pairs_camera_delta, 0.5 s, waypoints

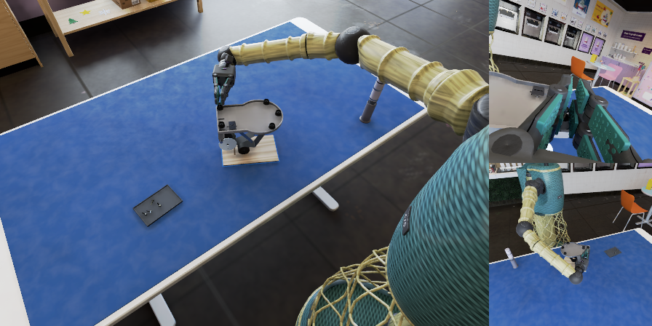R -88 -238 1125, -10 80 -59, -99 -8 6, 8. Base. Camera 981, 0 -61 -79

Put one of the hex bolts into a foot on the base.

position x=+0 y=+2 z=+4 grip=-8 | base forward=+0 left=+0 turn_left=+0.0
